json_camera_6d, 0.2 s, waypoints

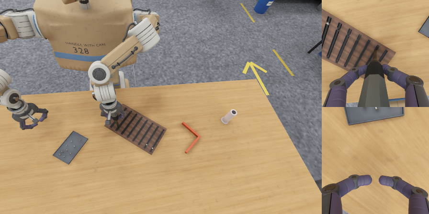R -588 77 783, -12 49 86, -60 66 -46, 11, tips 0 -14 130, 0 14 131. L -224 51 790, -10 45 89, -99 0 -11, 23, tips 0 19 145, 0 -20 146. Base. Camera 1637, 12 -49 -86
{"right": {"position": [-0.588, 0.077, 0.783], "rotation": [0.792, 0.572, -0.212, -0.598, 0.659, -0.456], "gripper": 0.011, "thumb": [0.000, -0.014, 0.130], "index": [0.000, 0.014, 0.131]}, "left": {"position": [-0.224, 0.051, 0.790], "rotation": [0.049, 0.891, -0.451, -0.994, -0.002, -0.111], "gripper": 0.023, "thumb": [0.000, 0.019, 0.145], "index": [0.000, -0.020, 0.146]}, "base": [0.000, 0.000, 0.000]}

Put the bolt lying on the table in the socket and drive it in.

{"right": {"position": [-0.588, 0.077, 0.783], "rotation": [0.792, 0.572, -0.212, -0.598, 0.659, -0.456], "gripper": 0.011, "thumb": [0.000, -0.014, 0.130], "index": [0.000, 0.013, 0.131]}, "left": {"position": [-0.225, 0.055, 0.799], "rotation": [0.048, 0.893, -0.448, -0.994, -0.002, -0.111], "gripper": 0.008, "thumb": [0.000, -0.002, 0.136], "index": [0.000, 0.014, 0.129]}, "base": [0.000, 0.000, 0.000]}
